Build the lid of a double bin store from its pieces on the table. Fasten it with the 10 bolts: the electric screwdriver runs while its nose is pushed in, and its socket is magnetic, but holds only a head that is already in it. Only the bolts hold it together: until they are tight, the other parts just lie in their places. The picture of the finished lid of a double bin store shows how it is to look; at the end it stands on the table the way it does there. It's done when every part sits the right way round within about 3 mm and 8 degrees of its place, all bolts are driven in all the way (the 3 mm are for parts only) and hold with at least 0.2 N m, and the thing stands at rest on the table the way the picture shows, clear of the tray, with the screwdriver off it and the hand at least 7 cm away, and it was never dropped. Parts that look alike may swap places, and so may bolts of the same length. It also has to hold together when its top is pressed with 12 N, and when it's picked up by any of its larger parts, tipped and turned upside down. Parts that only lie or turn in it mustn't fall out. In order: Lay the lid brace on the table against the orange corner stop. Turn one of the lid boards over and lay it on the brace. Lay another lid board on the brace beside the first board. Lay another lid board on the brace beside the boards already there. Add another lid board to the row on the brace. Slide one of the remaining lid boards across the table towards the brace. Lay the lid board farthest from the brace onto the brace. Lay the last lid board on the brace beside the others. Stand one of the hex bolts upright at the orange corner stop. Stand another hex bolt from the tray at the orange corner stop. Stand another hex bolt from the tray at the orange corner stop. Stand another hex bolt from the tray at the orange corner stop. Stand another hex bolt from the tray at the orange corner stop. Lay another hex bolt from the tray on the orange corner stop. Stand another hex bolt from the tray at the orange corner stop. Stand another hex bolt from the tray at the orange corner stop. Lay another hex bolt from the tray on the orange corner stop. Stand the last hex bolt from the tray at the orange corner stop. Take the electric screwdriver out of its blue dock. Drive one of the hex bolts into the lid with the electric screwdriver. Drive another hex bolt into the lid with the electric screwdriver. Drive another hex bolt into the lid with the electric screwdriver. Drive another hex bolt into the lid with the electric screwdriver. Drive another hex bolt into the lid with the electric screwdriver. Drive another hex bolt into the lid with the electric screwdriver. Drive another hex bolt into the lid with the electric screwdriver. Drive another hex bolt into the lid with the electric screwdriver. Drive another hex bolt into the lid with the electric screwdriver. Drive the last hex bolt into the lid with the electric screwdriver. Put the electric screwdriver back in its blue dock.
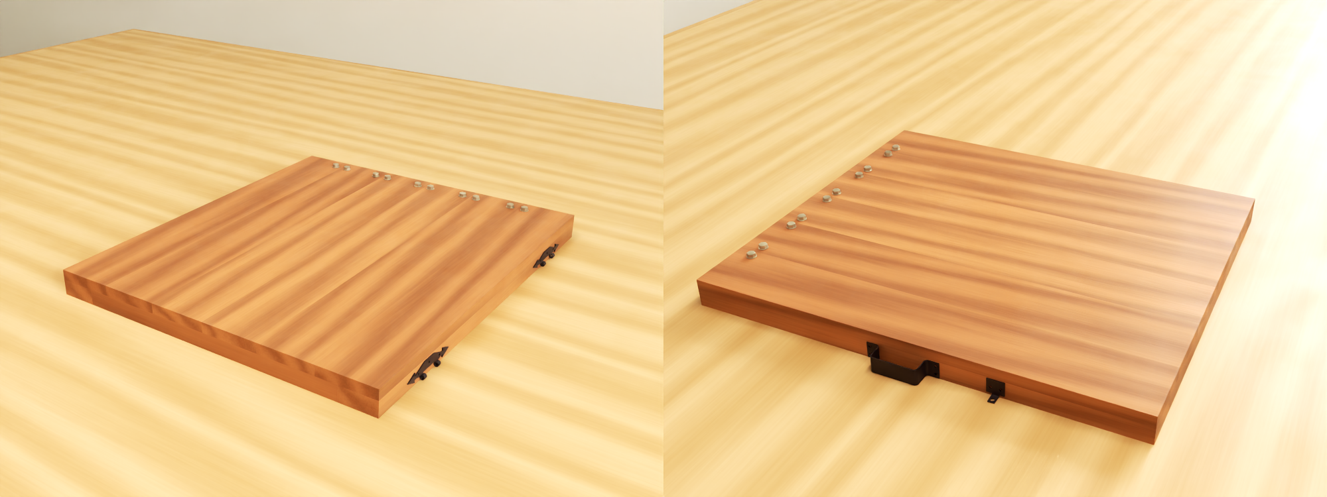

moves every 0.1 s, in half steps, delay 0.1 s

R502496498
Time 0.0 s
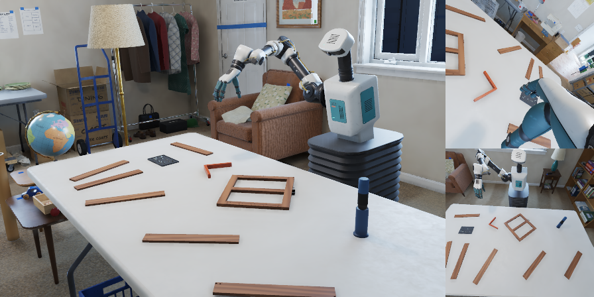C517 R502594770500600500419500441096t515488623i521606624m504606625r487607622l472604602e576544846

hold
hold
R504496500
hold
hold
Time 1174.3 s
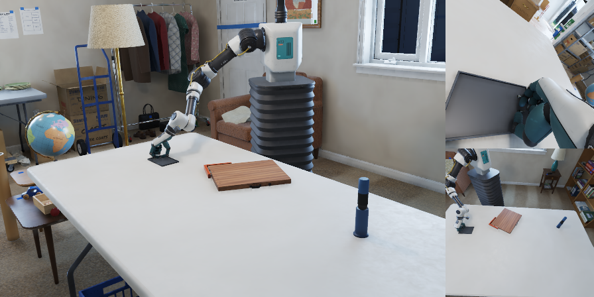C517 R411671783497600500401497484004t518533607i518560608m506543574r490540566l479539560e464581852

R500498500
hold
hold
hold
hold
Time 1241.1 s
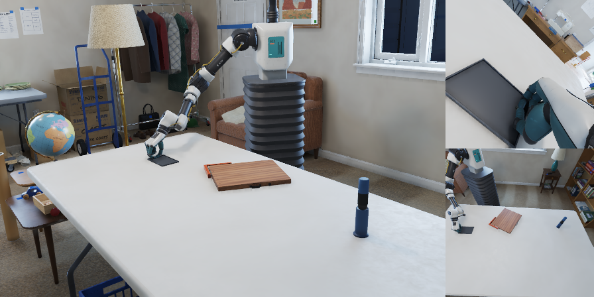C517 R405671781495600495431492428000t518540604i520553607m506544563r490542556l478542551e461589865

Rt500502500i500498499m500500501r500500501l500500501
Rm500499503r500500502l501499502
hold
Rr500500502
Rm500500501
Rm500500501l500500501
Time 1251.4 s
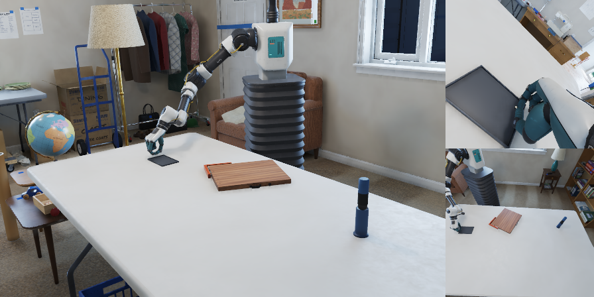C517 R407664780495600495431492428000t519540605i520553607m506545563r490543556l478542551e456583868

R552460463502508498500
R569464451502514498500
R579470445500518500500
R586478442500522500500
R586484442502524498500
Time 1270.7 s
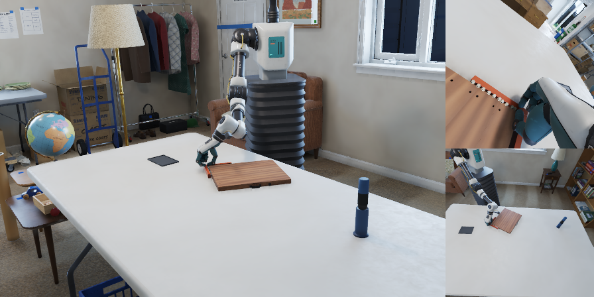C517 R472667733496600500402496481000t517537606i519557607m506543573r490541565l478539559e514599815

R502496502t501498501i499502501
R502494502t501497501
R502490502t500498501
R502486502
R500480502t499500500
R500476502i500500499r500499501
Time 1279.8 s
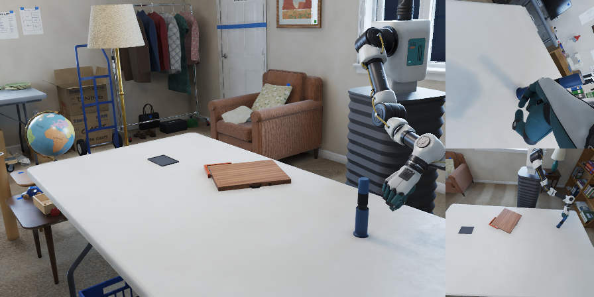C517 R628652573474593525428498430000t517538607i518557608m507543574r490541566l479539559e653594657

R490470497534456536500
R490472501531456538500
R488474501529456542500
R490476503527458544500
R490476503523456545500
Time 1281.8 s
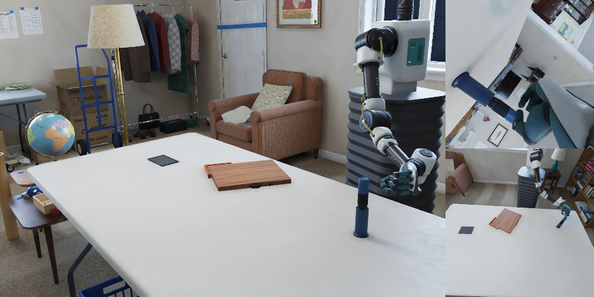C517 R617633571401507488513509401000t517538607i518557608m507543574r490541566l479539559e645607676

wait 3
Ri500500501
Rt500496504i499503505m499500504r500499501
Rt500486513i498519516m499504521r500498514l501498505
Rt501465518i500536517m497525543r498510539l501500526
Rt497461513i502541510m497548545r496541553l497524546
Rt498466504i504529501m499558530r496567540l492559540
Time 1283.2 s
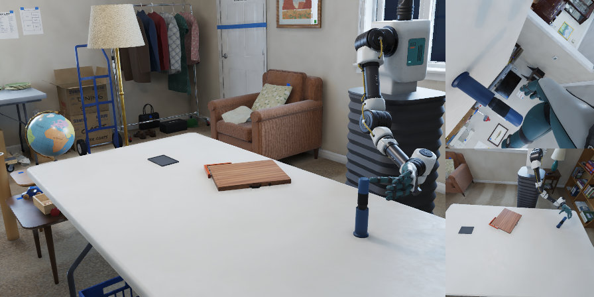C517 R617633571401507488513509401096t515489623i521605625m504606625r487605622l473600604e645607675

hold
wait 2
Rl500499501
hold
Rl501500500
Rl500501500
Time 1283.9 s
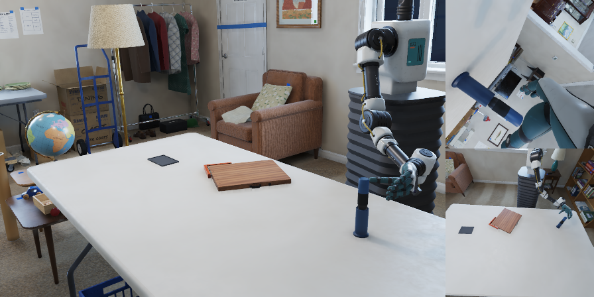C517 R617633571401507488513509401096t515488623i521605625m504606625r487607621l472604603e645607675

hold
hold
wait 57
R500496502
R490496501
R476498498
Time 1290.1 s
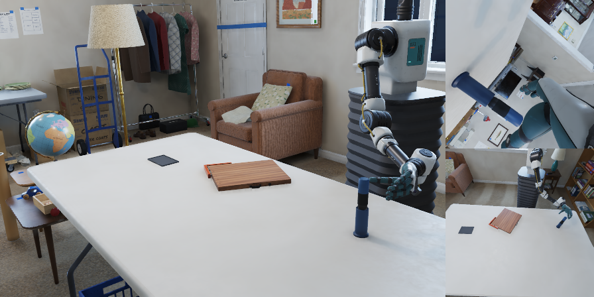C517 R616633571401507488513509401096t515488623i521605625m504606625r487607621l472605602e645607675

R460500495
R449500491
R443500490
R441500492
R441502492
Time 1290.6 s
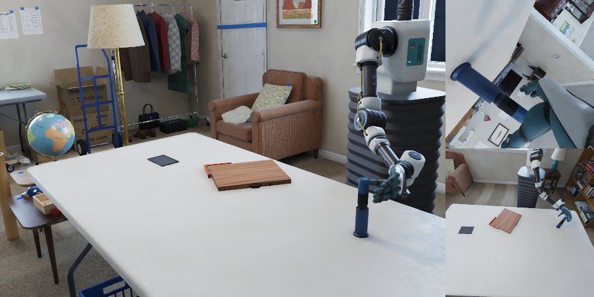C517 R603634568401507488513509401096t515488623i521605625m504606625r487607621l472605602e637605673

R443502492
R447500493
R456500495
R464498496
R470496498
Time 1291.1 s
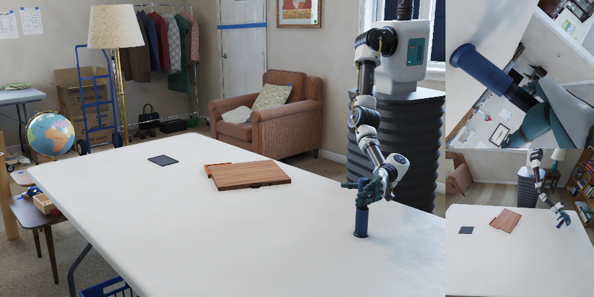C517 R591635566401507488513509401096t515488623i521605625m504606625r487607621l472605602e631602670

R476496500
R482496501
hold
R498496502
hold
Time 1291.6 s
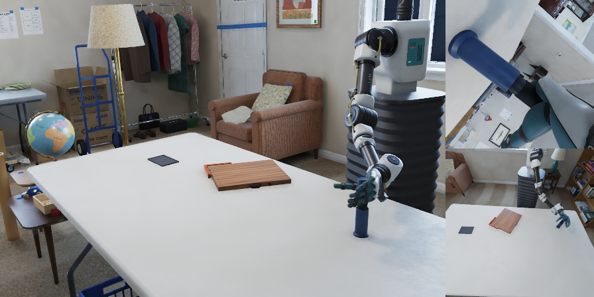C517 R587635566401507488513509401096t515488623i521605625m504606625r487607621l472605602e629601670

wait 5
Rt501504501i500492502m500498500
Rt508522504i500463499m500475498r500489502l500497502
Rt514549499i500437474m501443478r501452493l502474508
Rt514566484i500446443m501438450r502433466l506443496
Rt510556477i500476441m501460447r503445441l507435466
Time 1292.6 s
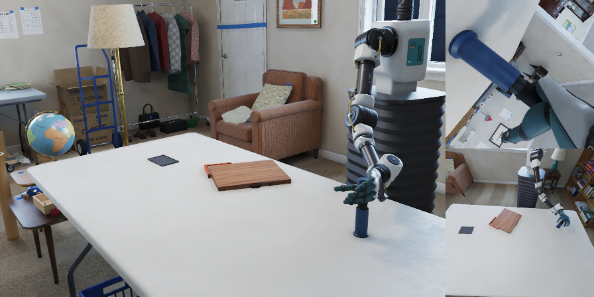C517 R587635566401507488513509401024t525519626i520551614m504565615r488576621l473590608e629601670

Rt506532481m501488461r502477447l504460448
Rt504511491i500504486r500497469l500489458
Rt503506494i500505490m500501490r500502488l499502480
Ri500506490m500502490r500503489l499505487
Rt500505496i500507489m500502489r500504488l499505484
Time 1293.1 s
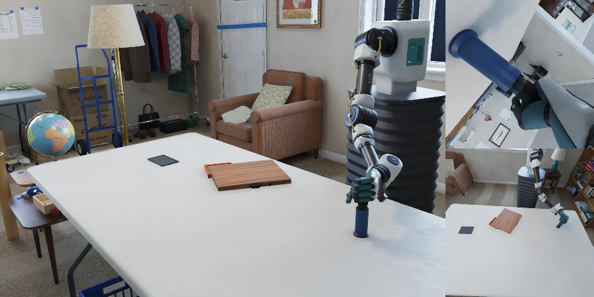C517 R586635566401507488513509401000t534560606i520538571m505538572r490534568l478534566e629601670

Rt500504498m500503489r500505489l499506484
Rt500502499i501508488m500504489r500506489l500507484
Rt500503498i501509488r500506488l500509484
Rt500503497i501509487m500505488r500507487l500509485
R504496504502498500500
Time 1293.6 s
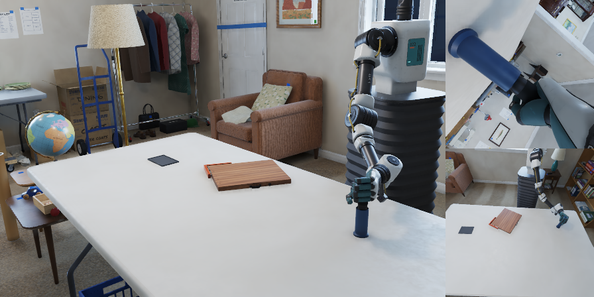C517 R586635566401507488513508401000t535562604i520537570m505538571r491534567l479533564e629601670

Rm501506487r499508486l499509484
Rr499509486
Rm501507486r499509486
Rr499509485l499509484
Rm500507486
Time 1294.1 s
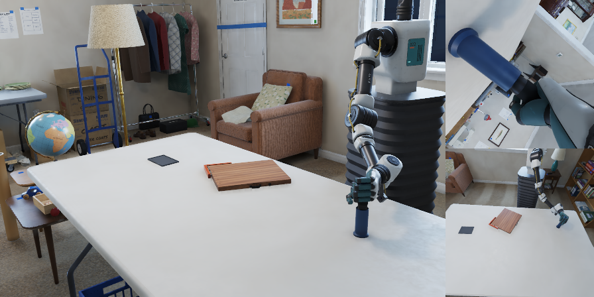C517 R586635565401506488513509401000t535563603i520537569m506537570r490534566l479533563e629601670

Rm500507485r500509485l499509484
Rl499509483
Rr500509485
hold
Rm500507485l499509483
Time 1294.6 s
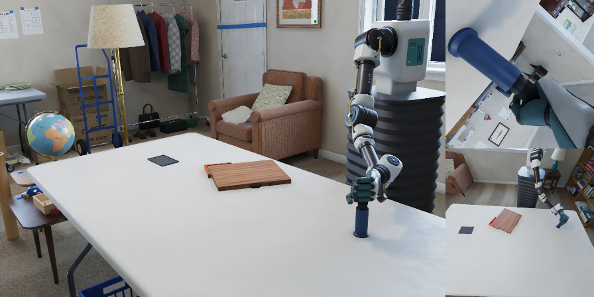C517 R586635565401506488513509401000t535563603i520537569m505537570r491533565l479532562e629601670

Ri500510488
Rr499509485
hold
Rm500507485
hold
hold
Rm500507484
Rl500510483
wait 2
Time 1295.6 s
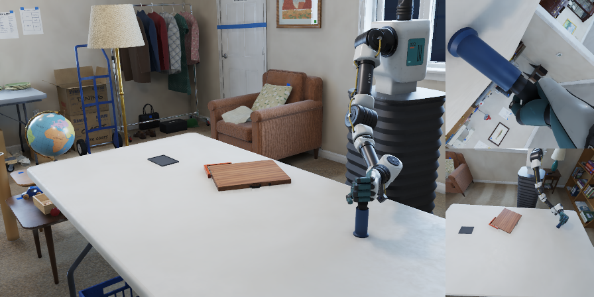C517 R586635565401506488513509401000t535563603i520536569m505536569r491533564l479531561e629601669

hold
hold
hold
hold
Rl500510484
Rm501508485
hold
Ri501511489
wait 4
Rm500508484
hold
Rl499509484
R506494506
R506490506
R506484506r500510485
R506478506l499509485
R504468506
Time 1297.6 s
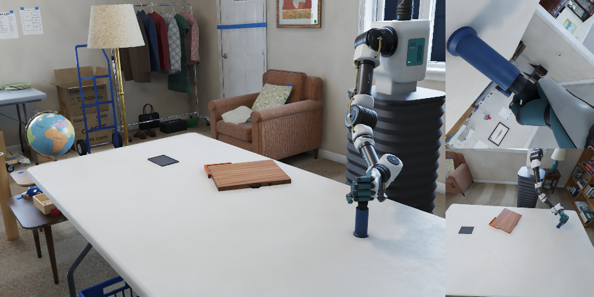C517 R586634566401506488513509401000t535563603i520536569m506536569r491533564l479531561e629601671

R502460504
R500450502
R498444502
R498436500
R502430500
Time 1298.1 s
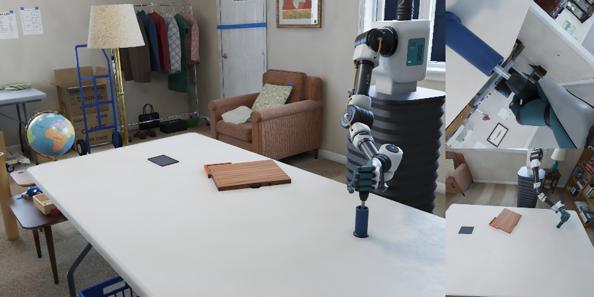C517 R586624566401507487514509401000t535563603i520537569m506536569r491533564l479531561e625602674

R502428500l498509485
R502428500
R500432502m499508485r499510485
R500440504
R495460510
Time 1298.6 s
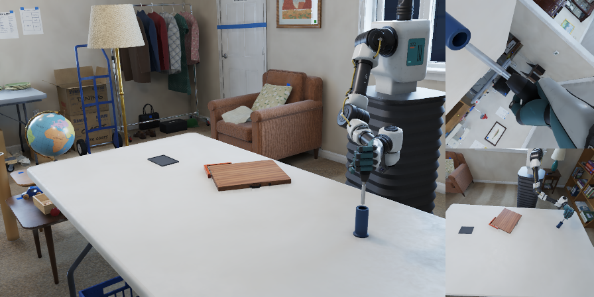C517 R586608566401507487514509401000t535563603i520537569m505536569r491532564l479531561e622601674

R487484521
R476508536500496498500l499510486
R469520548500492498500
R462526561502488498500
R457530571502486498500
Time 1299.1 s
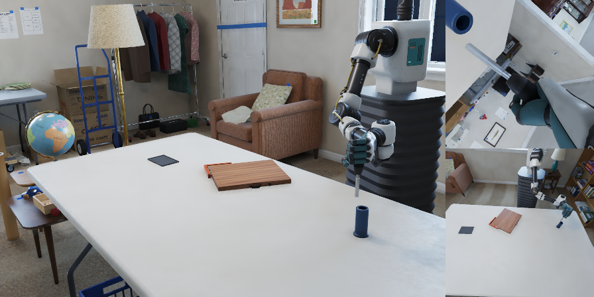C517 R580609574402507482518510402000t535563603i520537569m505536569r491532564l479531561e610600684

R455532573502484498500m500508485
R458534569502484500500r498510486
R464530563504486500500
R466528558504486498500
R469522550502488498500
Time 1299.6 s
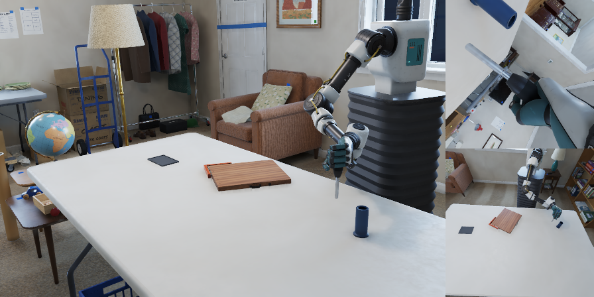C517 R570617589405508470530512405000t535563603i520537569m505536569r490532564l479531561e588589702

R471518546502490498500r499510486
R476514538502494500500
R482512529502494500500i501511490
R487510521
R491506517
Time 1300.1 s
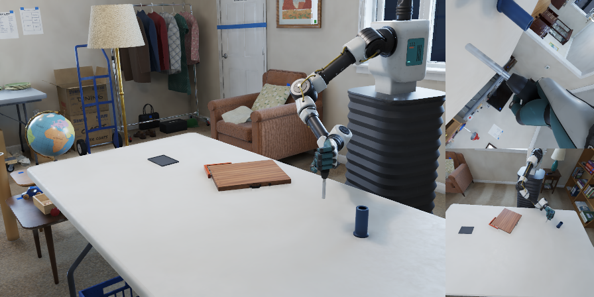C517 R564622599408509463538513408000t535563603i520537569m505536569r491532564l479531561e579577707

R495502510
hold
Rm501508485
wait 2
Ri500510489r499510486
hold
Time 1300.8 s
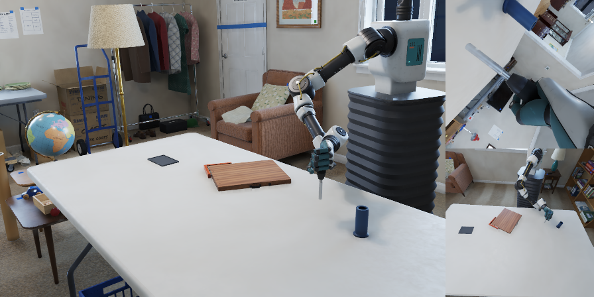C517 R562623600408509463538513408000t535563603i520537569m506536569r491532564l479531561e578576707

hold
Rm500508485 B499500499
B496498494
B490494486
B484491478
R496496506500498498500l498509487 B478488470
Rr499510487 B473485463
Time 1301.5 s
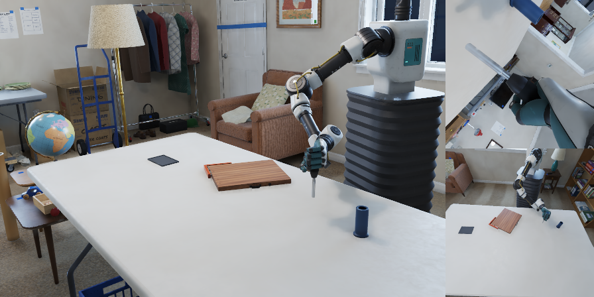C517 R552623610406509468533513407000t535563603i520537569m506536569r491532564l479531561e571576719

Rm499508485 B468483456
Ri501510489 B464482452
B461480448
Rl499509486 B460479446
B459479444
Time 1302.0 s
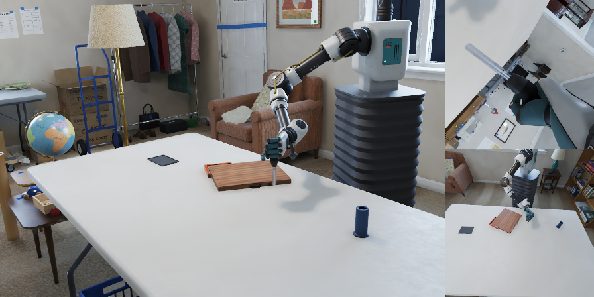C517 R518623650402509483518513402000t535563603i520537569m505536569r491533564l478531561e555576755

B459479444
Rm500508485 B461480446
B462481448
B466482453
B470484459
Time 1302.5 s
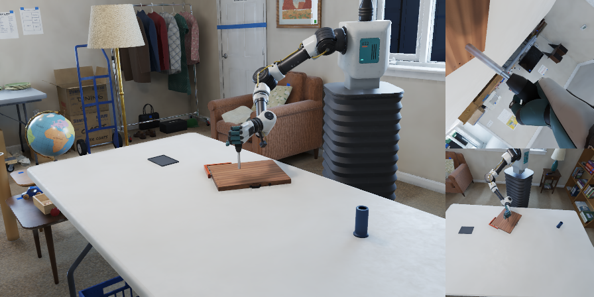C517 R489623703401510503498513401000t535563603i520537569m505536569r491533564l479531561e546576797

B475486465
B480489472
B486492480
B491496489
hold
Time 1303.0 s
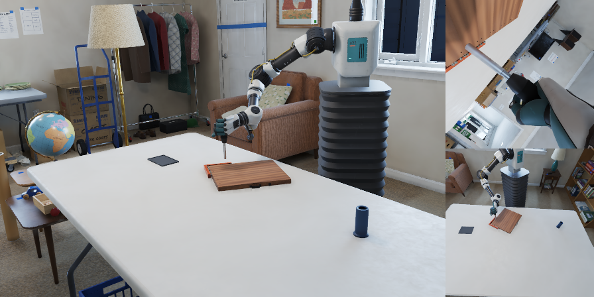C517 R477623733401509514487513402000t535563603i520537569m505536568r491533564l478531561e545576818

Rr500510487
Rl499509486
Rm500509487
hold
hold
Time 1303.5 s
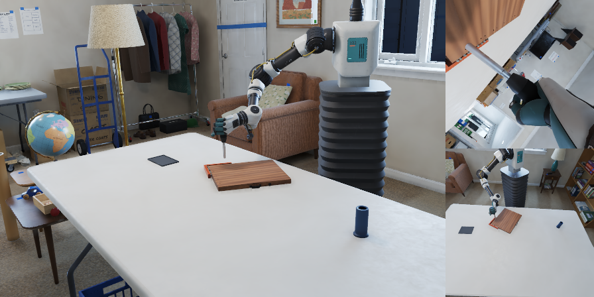C517 R478623733401509514487513402000t535563603i520537569m506536568r491533564l479531561e545576818

Rr499510487
hold
Rm500509488
hold
Rr498510487
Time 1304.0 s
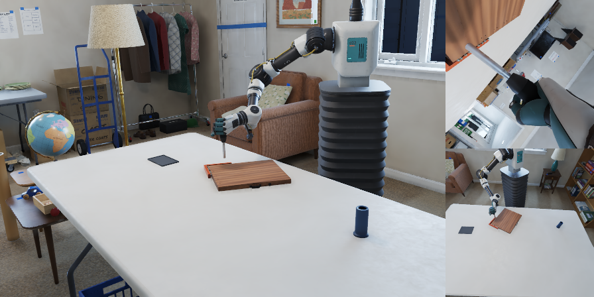C517 R477623733401509514487513402000t535563603i520537569m506536568r491533564l479531561e545576818

hold
hold
hold
Rm500509488
hold
hold
hold
Rm500509489
hold
hold
Rr499510487
hold
hold
hold
Rm499509489
hold
hold
hold
Ri501510488
hold
hold
Rm500508487
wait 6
Rl500510486
hold
hold
hold
Rm501508487l499509486
hold
hold
hold
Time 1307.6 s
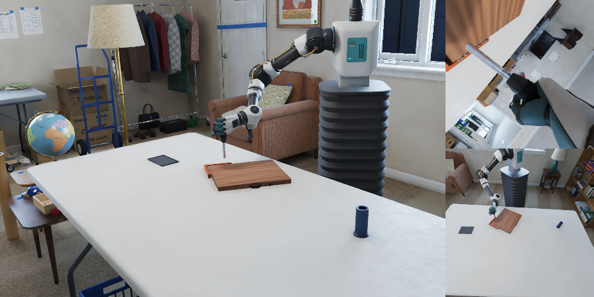C517 R477623733401509514487513402000t535563603i520537569m505536568r491533564l478531561e545576818

Rm500509488
hold
hold
hold
Rl499509487
Rm499509488
Ri500510489
hold
hold
hold
Rm500509489
hold
hold
hold
Rr500510487
Rt499502499
Ri501510488
Rr499510487
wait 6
Rl498509487
Rr498510487
hold
Rm500510489
Rl499509487
hold
R496496494
R483498485m500509489r499510487
R468502474498500500500
R458506465
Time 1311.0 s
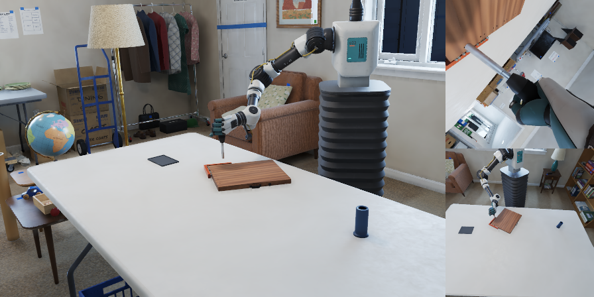C517 R474623731401509514487512402000t535563603i520537569m505537569r491533564l478531560e545579815

R453508463498500500500m500509488
R456508465498500500500l500510487
R462510470496498500500
R470512476
R479510481
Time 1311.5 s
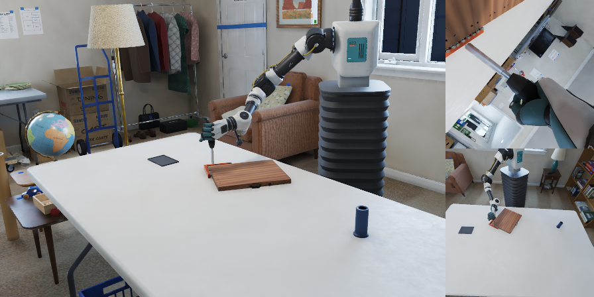C517 R463627723401508514487510401000t535563603i520537569m505537569r491533564l479531561e548587804

R487510489l499509487
R496506494m500508487
R500502498
hold
hold
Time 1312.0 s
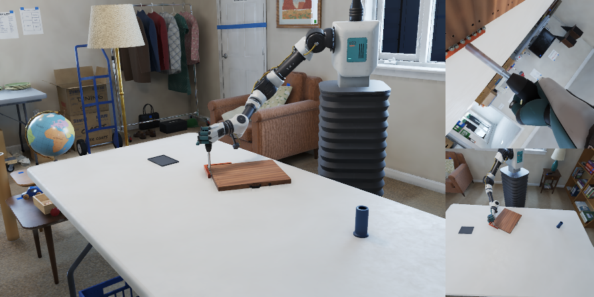C517 R461629721401508513487510401000t535563603i520537569m506536568r491533564l478531560e549589801

hold
Ri502510488
hold
Rl499509487
hold
hold
Ri501510488
Rr499510487
hold
Ri500510488
hold
Rm500509489
hold
hold
hold
Rm499509489
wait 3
R502496498
R502500498
R502502498
R502506500
R502504498m500509489
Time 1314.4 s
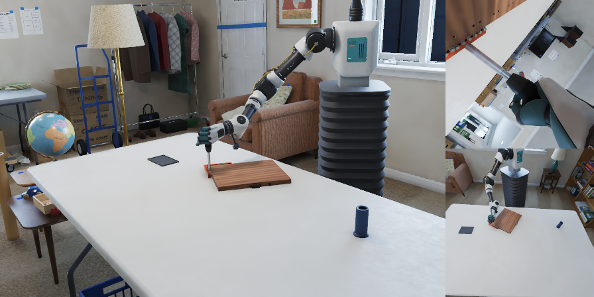C517 R461630721401508513487510401000t535563603i520537569m505536568r491533564l478531560e549590800

R502504498
R502500500
hold
Ri501510488
hold
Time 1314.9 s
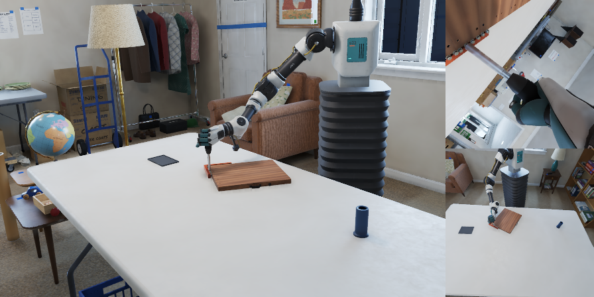C517 R461631721401509513487510401000t535563603i520537569m505536568r491533564l478531560e550590799

hold
hold
hold
hold
hold
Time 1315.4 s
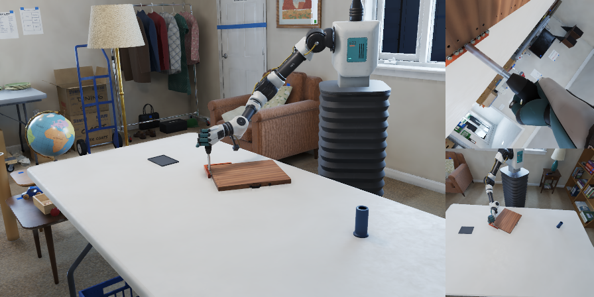C517 R461631721401509513487510401000t535563603i520537569m505536568r491533564l478531560e550590799

hold
hold
hold
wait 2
R502500500m500510490
R500504500
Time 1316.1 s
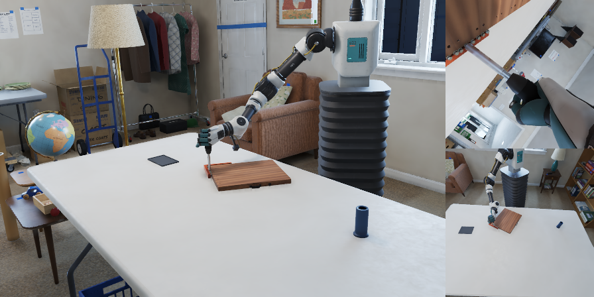C517 R461631721401509513487510401000t535563603i520537569m505536568r491533564l478531560e550590799

R500506500
R500506500
R500506500
Rm501508488
hold
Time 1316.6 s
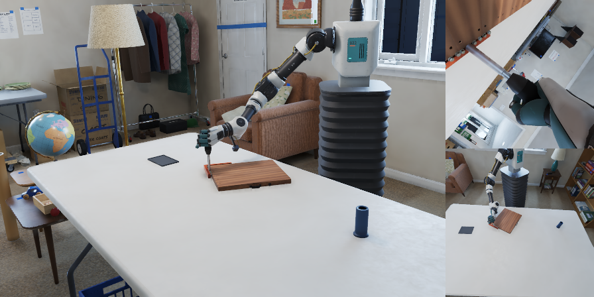C517 R460633721401510513488510401000t535563603i520537569m505537569r491533564l478531560e550590798

hold
R504496500
R506494500m500508487
R506494502
R504496502
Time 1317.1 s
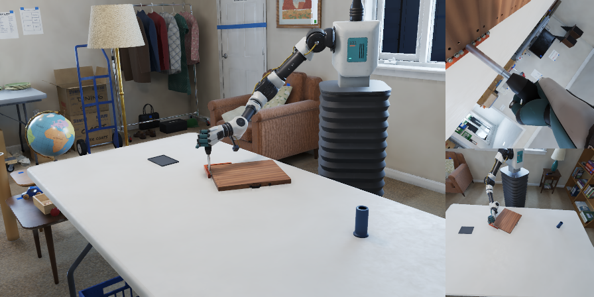C517 R461632721401510513488510401000t535563603i520537569m506536568r491533564l478531560e550590798

hold
hold
hold
Rm499509488
hold
hold
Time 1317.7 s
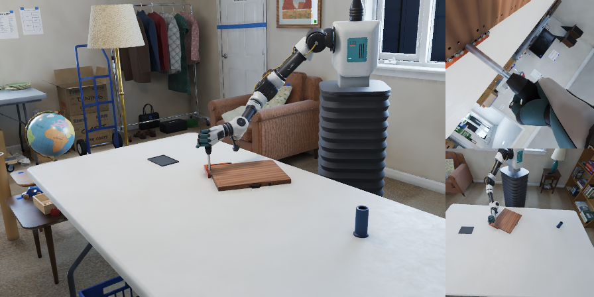C517 R461632721401509514487510401000t535563603i520537568m505536568r491533564l478531560e550590798

Rm500509489r499510488
Ri502510489
hold
hold
hold
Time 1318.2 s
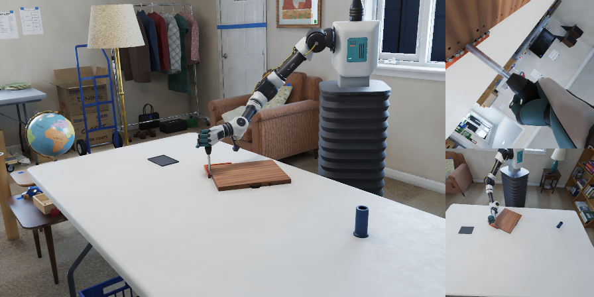C517 R461632721401509514487510401000t535563603i520537569m506536568r491533564l478531560e550590798

hold
Ri501509488
hold
hold
hold
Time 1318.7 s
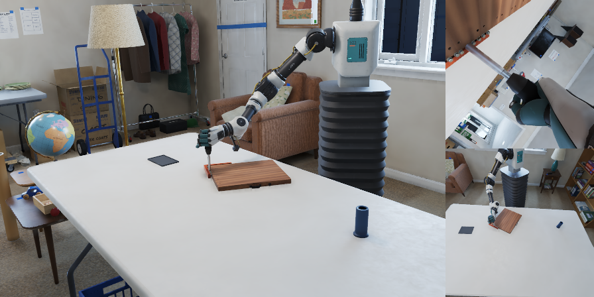C517 R461632721401509514487510401000t535563603i520537568m506536568r491533564l478531560e550590798

Ri500510488
R502494500
R502488500
R502482500
R504474498
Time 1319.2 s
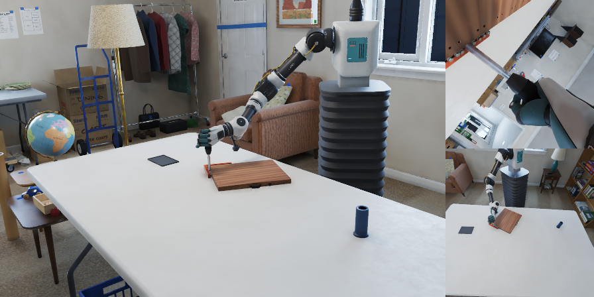C517 R460632721401509514487510401000t535563603i520537569m506536568r491533564l478531560e549590799

R504470498
R504470498
R507474489
R512480475
R519486461
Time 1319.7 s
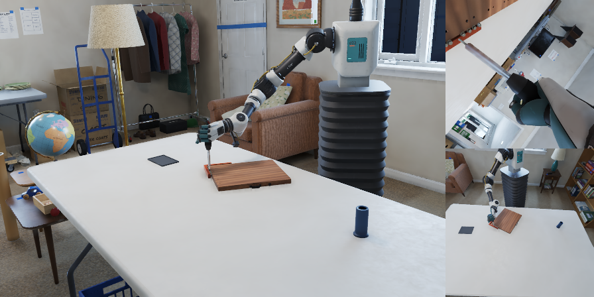C517 R461626720401508513488510401000t535563603i520537569m506536568r491533564l478531560e548589800

R523488452
R525492450
R523494454
R522498464
R518500471
